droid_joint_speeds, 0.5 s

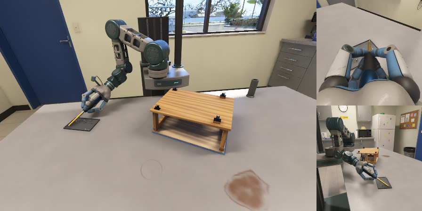R joints 10 111 57 135 -66 -22 42, 317 -433 59, 58 -68 -45, -74 -22 -63, 19, tips 0 -19 155, 19 0 155, 0 19 155, -19 0 155. Torso joints 556. Base. Camera 1025 -125 448, -86 10 -51, 14 99 -4

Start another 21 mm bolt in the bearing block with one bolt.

[0.00, -0.02, -0.01, -0.01, 0.01, -0.02, 0.00, 0.98, 0.000, 0.000, 0.000, 0.000, 0.000, 0.000, 0.000, 0.000, 0.000, 0.000, 0.000, 0.000, 0.000, 0.000, 0.000, 0.000]
